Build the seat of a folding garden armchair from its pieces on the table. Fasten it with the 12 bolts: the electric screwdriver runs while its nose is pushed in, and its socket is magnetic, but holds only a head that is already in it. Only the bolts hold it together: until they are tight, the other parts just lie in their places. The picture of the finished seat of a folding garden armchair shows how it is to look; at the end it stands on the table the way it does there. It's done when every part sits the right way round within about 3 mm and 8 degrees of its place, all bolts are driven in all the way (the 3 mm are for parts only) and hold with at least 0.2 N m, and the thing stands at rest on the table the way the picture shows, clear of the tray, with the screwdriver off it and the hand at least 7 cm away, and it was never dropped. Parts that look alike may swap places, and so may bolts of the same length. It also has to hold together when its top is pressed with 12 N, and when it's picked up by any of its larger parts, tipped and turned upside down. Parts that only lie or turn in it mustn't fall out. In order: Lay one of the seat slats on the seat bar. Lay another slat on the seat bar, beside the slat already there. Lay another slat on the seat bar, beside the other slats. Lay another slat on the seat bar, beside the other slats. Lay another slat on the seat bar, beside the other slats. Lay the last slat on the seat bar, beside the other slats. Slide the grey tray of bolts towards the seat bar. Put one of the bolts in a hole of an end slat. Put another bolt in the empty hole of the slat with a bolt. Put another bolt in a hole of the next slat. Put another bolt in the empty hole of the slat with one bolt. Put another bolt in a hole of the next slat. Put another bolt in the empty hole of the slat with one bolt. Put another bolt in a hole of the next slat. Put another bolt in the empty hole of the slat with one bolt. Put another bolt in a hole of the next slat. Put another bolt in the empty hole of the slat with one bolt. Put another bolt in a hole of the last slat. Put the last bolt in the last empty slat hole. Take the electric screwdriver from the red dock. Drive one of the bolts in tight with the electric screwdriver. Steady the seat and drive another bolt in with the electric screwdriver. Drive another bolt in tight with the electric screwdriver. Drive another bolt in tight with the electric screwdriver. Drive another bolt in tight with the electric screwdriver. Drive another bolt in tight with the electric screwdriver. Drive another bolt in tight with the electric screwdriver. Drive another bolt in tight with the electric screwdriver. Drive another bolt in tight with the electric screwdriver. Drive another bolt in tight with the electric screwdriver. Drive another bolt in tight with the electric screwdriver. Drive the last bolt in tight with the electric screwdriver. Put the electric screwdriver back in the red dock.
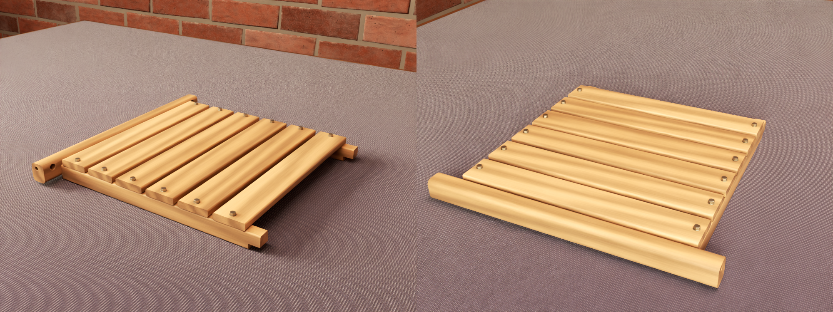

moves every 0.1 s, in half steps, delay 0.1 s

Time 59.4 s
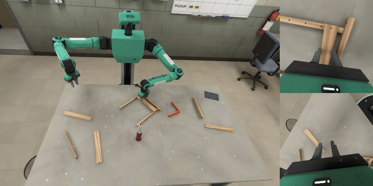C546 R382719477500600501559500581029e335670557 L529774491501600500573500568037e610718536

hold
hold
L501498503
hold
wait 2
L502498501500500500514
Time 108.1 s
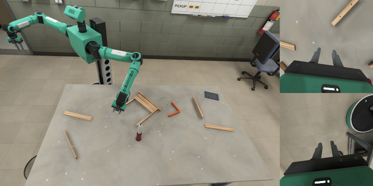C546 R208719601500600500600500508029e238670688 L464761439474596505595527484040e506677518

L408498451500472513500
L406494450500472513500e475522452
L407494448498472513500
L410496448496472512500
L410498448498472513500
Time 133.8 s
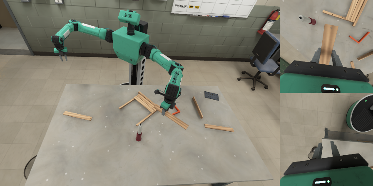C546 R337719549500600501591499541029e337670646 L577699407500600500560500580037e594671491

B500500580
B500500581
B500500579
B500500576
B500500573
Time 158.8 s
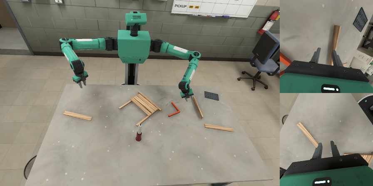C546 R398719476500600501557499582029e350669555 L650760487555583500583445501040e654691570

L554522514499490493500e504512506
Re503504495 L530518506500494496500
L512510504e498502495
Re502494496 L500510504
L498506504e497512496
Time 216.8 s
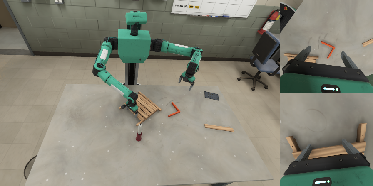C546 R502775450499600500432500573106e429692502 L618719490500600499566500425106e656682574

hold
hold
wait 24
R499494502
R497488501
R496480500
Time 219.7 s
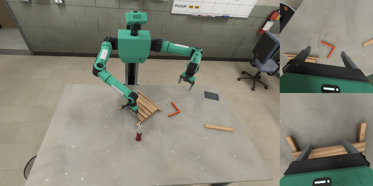C546 R502774450499600500432500573106e429692502 L618720490500600499566500425106e656682574

R496474500
R494468499
R495462497
R495460497
R497462501
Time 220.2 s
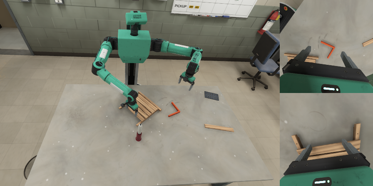C546 R501765449499600499432500573106e427687502 L618720490500600499566500425106e656682574

R497470501
R499478502
R499486502
hold
hold
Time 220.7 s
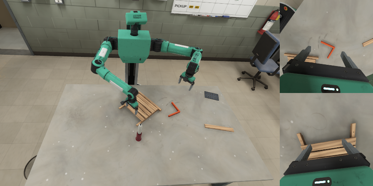C546 R501760449499600499432500573106e427685502 L618720490500600499566500425106e656682574

hold
hold
B499502497
B497508489
B495516477
B492524465
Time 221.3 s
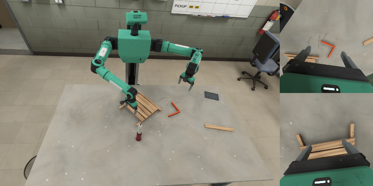C546 R498761450499600500434500575106e426685506 L617719487500600499563499422106e657682570

R499498502 B490532455
B488539445
B487545436
B486550430
B485553426
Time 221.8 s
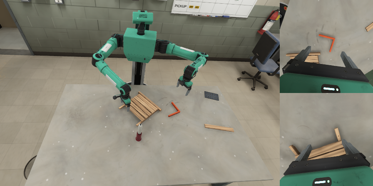C546 R483760461499600500452500588106e424685531 L607719472500600499545500411106e664682544

B485554423
B485554422
B485553425
B486550429
B487547433
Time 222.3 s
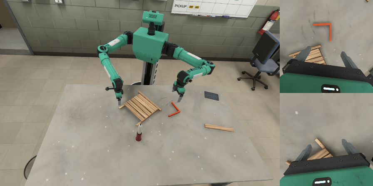C546 R467761480499600500479500598106e430685563 L589719455500600500518500402106e664682509

B488541441
B489535450
B491527461
B494520472
B497511485
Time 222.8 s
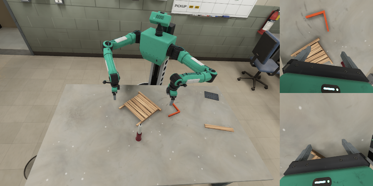C546 R460760493499600500496500600106e438685582 L576719448500600500501500400106e659682488

hold
hold
hold
hold
hold
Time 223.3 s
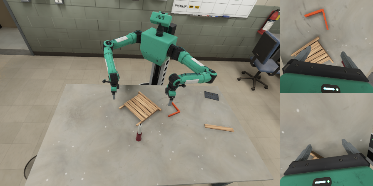C546 R460761494499600500496500600106e438685582 L575719448500600500500500400106e659682487

hold
hold
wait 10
R501494503 L501494503
R501490503 L501488503
R498480504 L500478504
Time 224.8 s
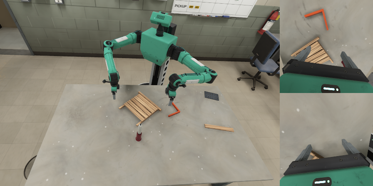C546 R460760494499600500496500600106e438684582 L575719448500600500500500400106e659682487

R498472504 L500468504
R493464505 L507468499500494500500
R483458512 L517474488500484500500
R467458521 L534490473500470500500
R448464532500498500500 L550510458500456500500
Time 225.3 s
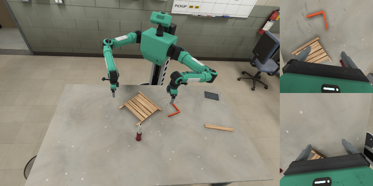C546 R456751496499600500496500600106e436680586 L579713445499600500512500401106e660680487

R431470539500496500500 L564526449500446500500
R422472543 L573534445498440499460
R417474545500498500500 L576538444498436499460
R415474549500496500500 L576540444500436500464e519506512
R419474553 L575540449500436500500
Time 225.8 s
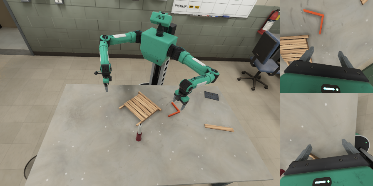C546 R438744505499600500494500600106e426676599 L597721431500600500559500419066e667683491

R428472558500498500500 L579542455498434499500
R435472566500496500500 L583544464498432499500
R440470573 L588544473500432500500
R444470579500496500500 L591542479500432500500
R446468580e479484568 L593540480498430499500
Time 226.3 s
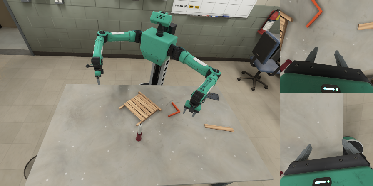C546 R419737522499600500491500600106e418673618 L619734420500600500595500469060e674686497

R445470582503498499500 L597540482499430497500
R447470583501496498500 L597540482500432500500
R452472586500496500500 L594540483500432500500
R460472587 L594542487498432499500
R473472589500498500500 L595542494498432499500
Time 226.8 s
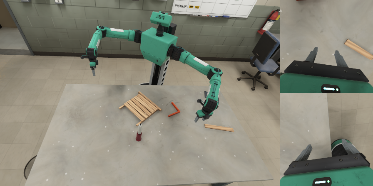C546 R405728547499600500487500599106e414671640 L648747414501600500592499540060e680688502

R481474594501496498500 L595542503500432500500
R488474599 L596542515500434500500
R491476601503498499500e506498586 L596540522498436499500
R493476593502496501500 L595540526498438499500
R496478583 L592540527500438500500
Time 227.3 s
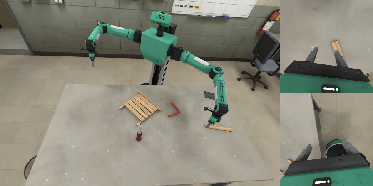C546 R401722570500600500485500599106e414671664 L671758417500600501556499583060e687689509

R494482564 L582540524500444500500
R496490543501500498500 L571540520500452500500
R497494523 L547540513498466499500
L528540507498480499500
L513530505500492500500
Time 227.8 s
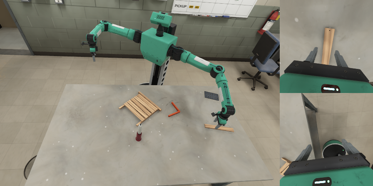C546 R400719582500600500484500599106e415673673 L690771422500600500515500599060e689688511

L504518502500498500500
L499508502
hold
hold
hold
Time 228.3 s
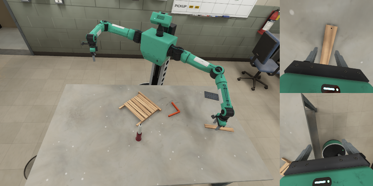C546 R400719582500600501484499599106e415673673 L690774422500600501514499599060e688689510

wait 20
L501500503
L501504503
L500506504
L500506504
L500508504
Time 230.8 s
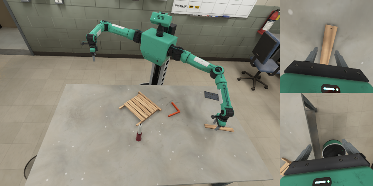C546 R400719582500600501484499599106e415673673 L690775422500600501514499599060e688689510

L498508504
L498508504
L499508502
L499508502
L499506502
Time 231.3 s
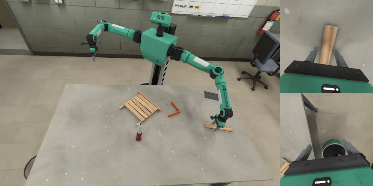C546 R400719582500600501484499599106e415673673 L690779423500600501514499599060e687690509

L501504503
hold
hold
L499496502500500500473
hold
hold
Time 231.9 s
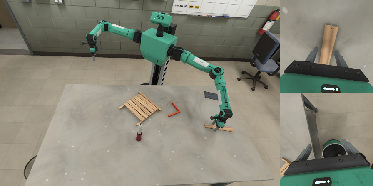C546 R400719582500600501484499599106e415673673 L690779423500600501514499599039e687690509

hold
hold
hold
L499498502500500500495
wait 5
L499496502498500499490
L499490502
L501482503
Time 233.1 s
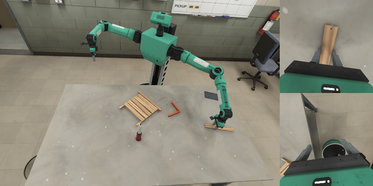C546 R400719582500600501484499599106e415673673 L690779422500600500514500599037e687690509

L500470504
L498460504
L496454503500502500500
L487454500500508500500
L470460502500518500500
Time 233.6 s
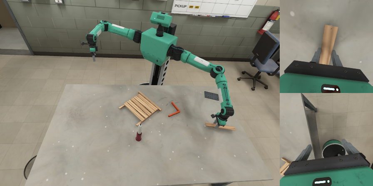C546 R400719582500600501484499599106e415673673 L688769422500600500517500599037e690688512

L448470505500530500500
L426478509500544500500
L409484512500556500500
L398486511500560500500
L396486510500562500500
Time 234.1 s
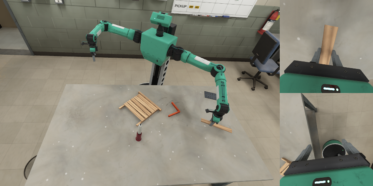C546 R400719582500600501484499599106e415673673 L668764424501600500557500582037e690687512

L395488512502562501500
L393488513502562501500
L393488513500562500500
L395490512500562500500
L396494510500564500500
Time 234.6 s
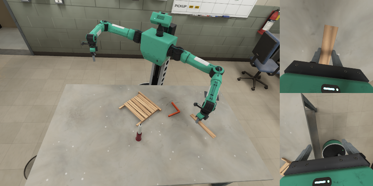C546 R400719582500600501484499599106e415673673 L639761427501600500593499537037e685690506

L398496511500562500500
L395498512499562502500e459508461
L391500512499562502500
L392498510500562500500
L393500511500562500500
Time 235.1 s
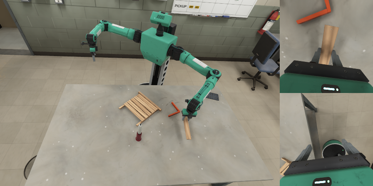C546 R400719582500600501484499599106e415672673 L613761429500600500599500484037e674693496

L393496508500562500500e439512458
L395494507499562502500
L394494509499562502500
L395498512500562500500
L393496513500562500500e421508462
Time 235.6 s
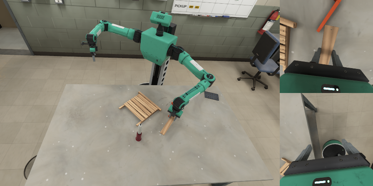C546 R400719582500600501484499599106e415672673 L582761431500600500569500428037e657697486

L392496510499562502500
L394496509497562501500
L396498510498562499500
L396496510500564500500
L394498509499564502500e405502479
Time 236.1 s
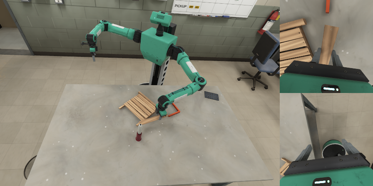C546 R400719582500600501484499599106e415672673 L552761433500600500516500401037e634699478

L394498509499562502500
L396496510499562502500
L398498511500562500500
L396500510497562501500
L396500510497560501500
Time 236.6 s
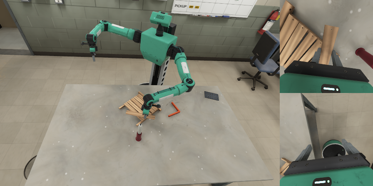C546 R400719582500600501484499599106e416672673 L524761435500600500459500409037e608700475

L402504511499556502500e393498511
L421514509499546502500
L444524508499534502500
L470532505500520500500
L489530504
